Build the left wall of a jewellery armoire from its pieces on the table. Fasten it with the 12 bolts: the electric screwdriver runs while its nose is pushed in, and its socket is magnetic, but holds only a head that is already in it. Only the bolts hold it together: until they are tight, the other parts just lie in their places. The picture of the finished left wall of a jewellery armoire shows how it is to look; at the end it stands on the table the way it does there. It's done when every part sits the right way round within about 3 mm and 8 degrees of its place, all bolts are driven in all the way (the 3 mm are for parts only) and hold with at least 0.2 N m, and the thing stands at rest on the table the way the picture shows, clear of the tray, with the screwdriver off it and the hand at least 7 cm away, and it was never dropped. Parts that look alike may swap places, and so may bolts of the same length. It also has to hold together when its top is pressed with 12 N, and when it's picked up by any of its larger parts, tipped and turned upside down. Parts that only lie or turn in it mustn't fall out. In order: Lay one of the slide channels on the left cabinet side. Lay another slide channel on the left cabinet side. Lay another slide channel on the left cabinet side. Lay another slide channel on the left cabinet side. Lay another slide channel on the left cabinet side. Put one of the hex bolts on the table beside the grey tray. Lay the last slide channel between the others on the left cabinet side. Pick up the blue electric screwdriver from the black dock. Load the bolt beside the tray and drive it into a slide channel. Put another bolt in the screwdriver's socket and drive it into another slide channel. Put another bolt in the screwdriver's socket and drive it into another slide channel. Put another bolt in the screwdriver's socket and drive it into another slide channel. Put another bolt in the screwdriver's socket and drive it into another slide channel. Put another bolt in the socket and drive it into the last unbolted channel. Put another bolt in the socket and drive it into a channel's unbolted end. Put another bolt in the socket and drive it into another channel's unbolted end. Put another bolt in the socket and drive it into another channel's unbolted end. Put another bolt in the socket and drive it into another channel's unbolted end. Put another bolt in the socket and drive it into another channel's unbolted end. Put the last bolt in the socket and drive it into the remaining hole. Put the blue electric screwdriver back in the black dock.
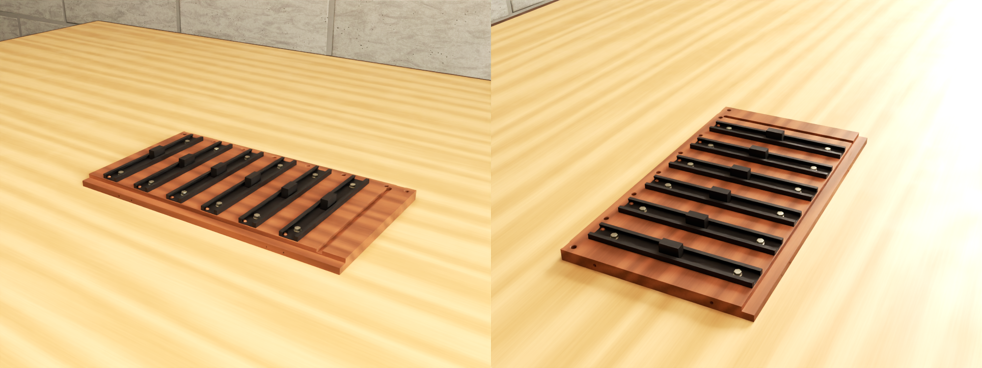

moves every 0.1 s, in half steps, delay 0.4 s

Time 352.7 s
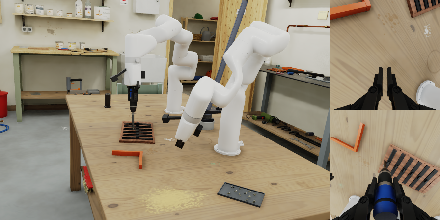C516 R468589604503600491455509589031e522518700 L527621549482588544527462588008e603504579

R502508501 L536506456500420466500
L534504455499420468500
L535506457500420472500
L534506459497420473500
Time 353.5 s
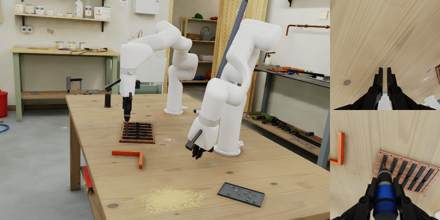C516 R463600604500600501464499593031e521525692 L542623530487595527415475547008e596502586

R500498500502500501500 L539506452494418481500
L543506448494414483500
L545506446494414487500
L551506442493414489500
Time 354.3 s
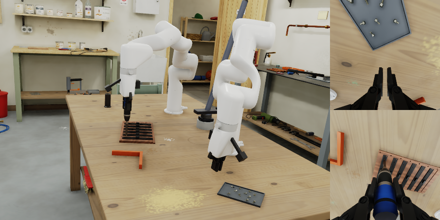C516 R463600604500600502464499593031e521526692 L559626510493599510426501433008e588501584

L511534487496484499500
L503526497
L499512502498500499500
L499504502
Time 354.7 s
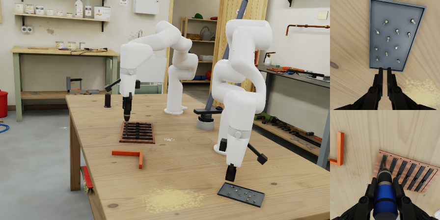C516 R463600604500600502464499593031e521526692 L569628500496600503467501406008e580503578

hold
hold
hold
hold
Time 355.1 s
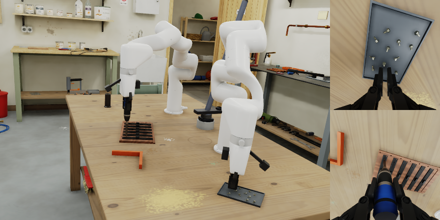C516 R463600604500600502464499593031e521526692 L571635497497600501478500402008e574504574

hold
hold
hold
hold
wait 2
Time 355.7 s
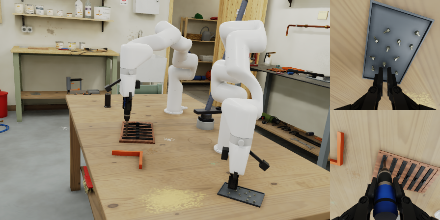C516 R463600604500600502464499593031e521526692 L571635497497600500478500402008e574504574

hold
hold
hold
hold
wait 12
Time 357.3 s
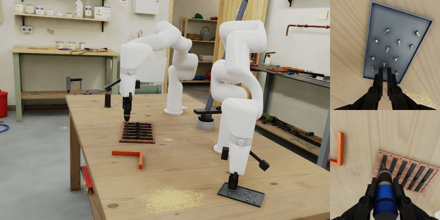C516 R463600604500600502464499593031e521526692 L571635497497600500478500402008e574504574

hold
hold
hold
hold
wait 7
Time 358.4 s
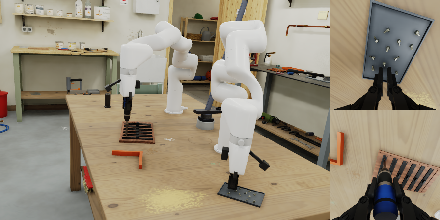C516 R463600604500600502464499593031e521526692 L571635497497600500478500402008e574504574

hold
hold
hold
hold
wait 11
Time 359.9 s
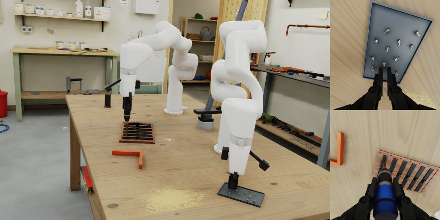C516 R463600604500600502464499593031e521526692 L571635497497600500478500402008e574504574

hold
hold
hold
hold
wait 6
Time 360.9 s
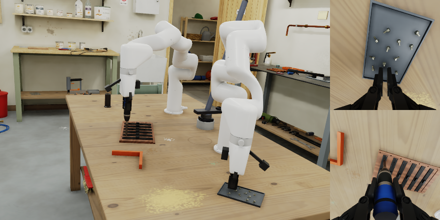C516 R463600604500600502464499593031e521526692 L571635497497600500478500402008e574504574

hold
hold
hold
hold
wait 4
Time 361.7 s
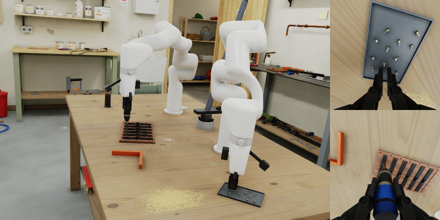C516 R463600604500600502464499593031e521526692 L571635497497600500478500402008e574504574

hold
hold
hold
hold
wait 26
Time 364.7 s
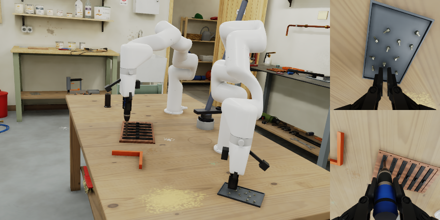C516 R463600604500600502464499593031e521526692 L571635497497600500478500402008e574504574

hold
hold
hold
hold
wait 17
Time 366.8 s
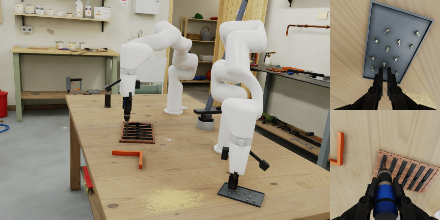C516 R463600604500600502464499593031e521526692 L571635497497600500478500402008e574504574

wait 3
R498504499 L498506499500498500500
R499510497 L498514499500494500500e478506490
R501510498 L499516502
L499512502
R500498500 L499508502
L499506502
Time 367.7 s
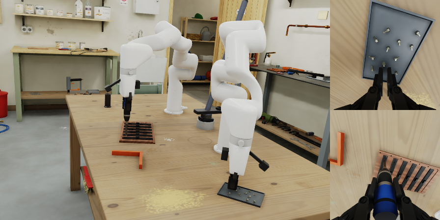C516 R463600604500600501464499593031e521526692 L571635497497600500479500402008e574504574

R500502500
hold
R499502502
hold
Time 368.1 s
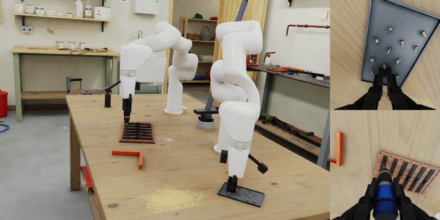C516 R463602604500600502464499593031e521526691 L570638497497600500481500402008e571506572

R500500500
hold
R500500500
hold
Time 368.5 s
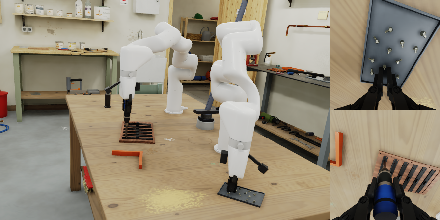C516 R463603604500600501464499593031e521526691 L571638497497600500481500402008e570506572

hold
hold
hold
hold
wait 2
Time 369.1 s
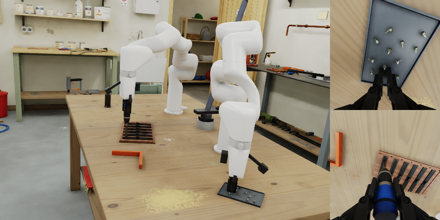C516 R463603604500600502464499593031e521526691 L571638497497600500481500402008e570506572

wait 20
L500502500500500500495
R500502500
R501506503
R501508503
R503510503 L500496500
R503516503
R503520503 L498502499
R503520503
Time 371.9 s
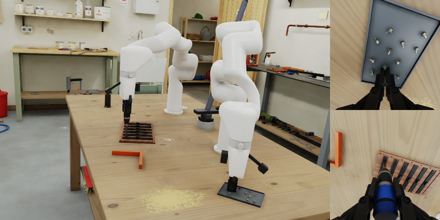C516 R463603604500600501464499593031e521526691 L571638497497600501481500402002e570506572

hold
hold
hold
hold
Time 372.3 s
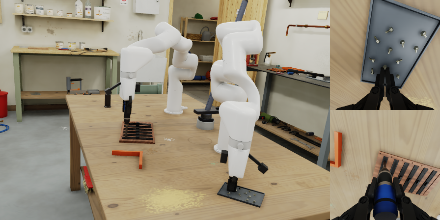C516 R463604604500600501464499593031e522526692 L570638497497600501481500402002e571505572

hold
R503518503
hold
hold
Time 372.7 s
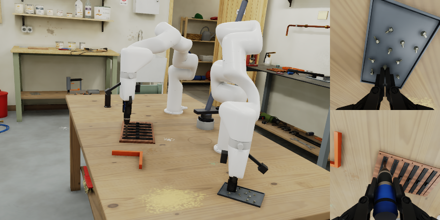C516 R463605604500600501464499593031e522526692 L571638497497600500481500402002e570506572

hold
R503518503
hold
R502518505
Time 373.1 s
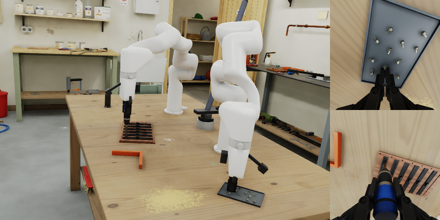C516 R463605604500600501464499593031e522526691 L570638497497600500481500402002e570506572

hold
hold
R503518503
hold
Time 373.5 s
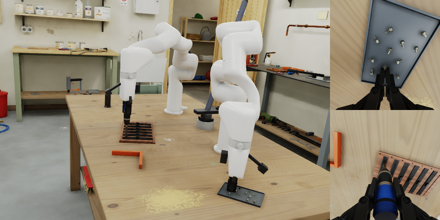C516 R463605604500600501464499593031e522526691 L570638497497600500481500402002e570506572

hold
R502518505
hold
hold
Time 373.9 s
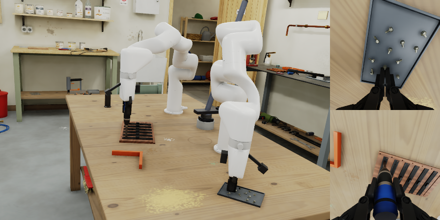C516 R463605604500600501464499593031e522526692 L570638497497600500481500402002e570506572

hold
hold
hold
R500518504
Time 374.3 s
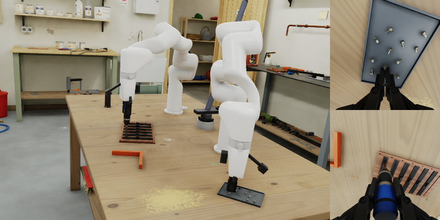C516 R463605604500600500464500593031e522526692 L570638497497600500481500402002e570506572

hold
hold
hold
hold
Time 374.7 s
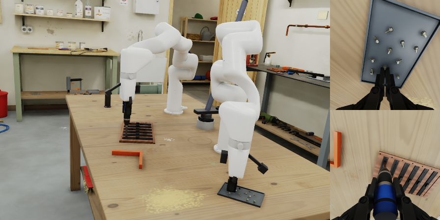C516 R463605604500600500464499593031e522526692 L570638497497600500481500402002e570506572

hold
hold
hold
hold
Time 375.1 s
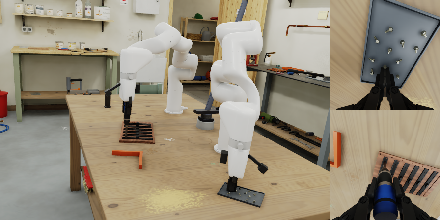C516 R463605604500600501464499593031e522526692 L570638497497600500481500402002e570506572

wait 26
R503514503502500501500
R500506500502494501500
R499496497502490501500
R499494497
R499492497
R499484497
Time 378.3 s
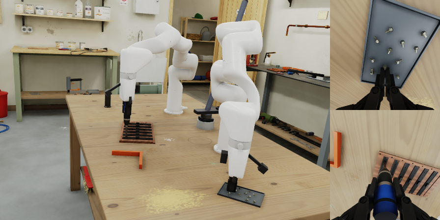C516 R463605604500600501464499593031e522526692 L570638497497600500481500402002e570506572

R498478499
hold
hold
hold
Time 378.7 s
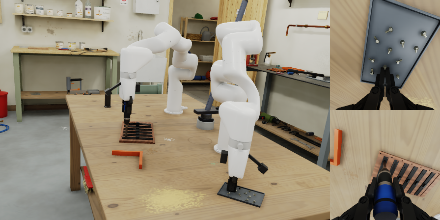C516 R463604604500600502460498591031e521527691 L570638497497600500481500402002e570506572

hold
hold
hold
hold
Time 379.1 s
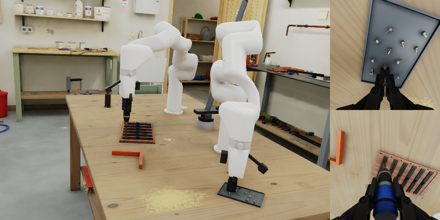C516 R463602603500600501460499592031e521526692 L570638497497600500481500402002e570506572

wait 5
R502494501 L500492500
R502490501 L500478500500502500500
R501484498 L493460506502514501500
R498484499 L485448518505536504500
R500482500498498499500 L473450533507556505500
R506480500 L458462551508572507500
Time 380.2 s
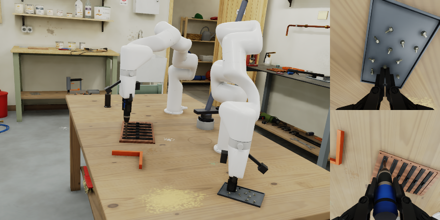C516 R463602604500600502460498591031e521526692 L570638498497600500481500402002e571505572

R513476500498496499500 L448478562509582510500
R516476502496496499500 L450488561509586512500
R516476502494494498500 L454492556508586514500
R521478501492492497500 L455496552507584515500
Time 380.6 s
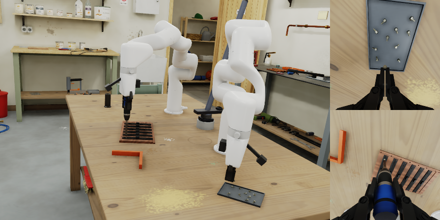C516 R463599604500600501459499591031e521525692 L567628501495600503458501409002e583502580

R530478500489486496500 L457496548506584519500
R534480500484482496500 L459496549505582521500
R533482502480480497500 L461496548504582523500
R539482499478478496500 L466496547502580522500
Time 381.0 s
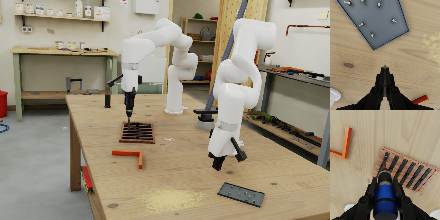C516 R466594604501600498457502590031e522522695 L557625514493599513413500450002e591501585

R536482500478478496500 L464496544502580524500e521504495
R535482502478478496500 L463496544503580527500
R535484502477476498500 L463496544502580530500
R536484500475476499500 L463496544501580532500
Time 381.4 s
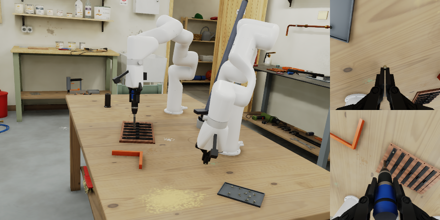C516 R473590604504599487446513583031e524515703 L548624524489597522401487510002e594502586

R536484500475476499500 L463496544501580532500
R534484500477478500500 L462496546500578534500
R534482500478480501500 L464496546499576538500
R534484500478482502500 L464496546499576538500e520508480
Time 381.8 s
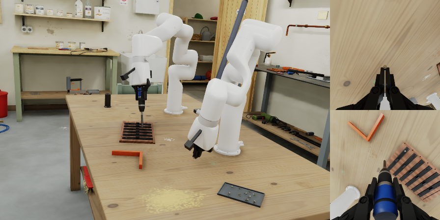C516 R480587604509596473433526570031e524509713 L541623534487594531428470562002e598502585

R530488498480484503500 L462494546496574539500
R529496496482486502500 L459494547496574541500
R524500494487488501500 L455496552497574544500
R518504492491492501500 L452496555496572545500
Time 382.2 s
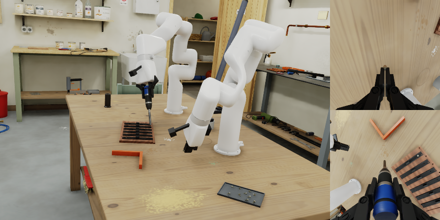C516 R488583604515590458423537552031e524505722 L533622543484590539484458589002e599503582

R514506490493494502500 L448494560495570547500
R514508492494496500500 L447494564495568547500
R511508493 L450496561496558541500
R505506493497498501500 L458496555496546535500
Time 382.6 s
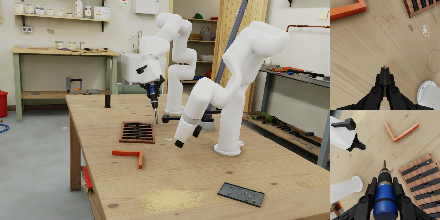C516 R494582603518584449417541538031e524504727 L524621554481586547545465582002e603505577

R502506494 L467494543497530525500
R502506494498500499500 L476494530500514513500
R500504496 L486496516499504504500
L493498506
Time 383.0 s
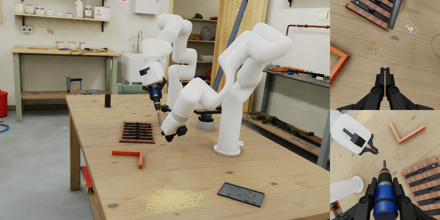C516 R497584601519582446416542534031e524504726 L513620567479581555586489549002e604508568

hold
hold
hold
hold
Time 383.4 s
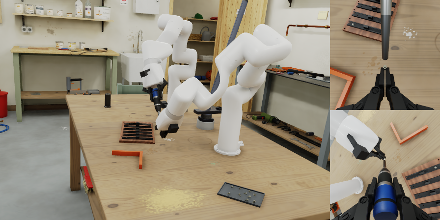C516 R498586600520581445416543533031e524504724 L508619574478579557593500536002e603509564

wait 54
R501506496
R503516491
R503518491
R503508492
R500502494
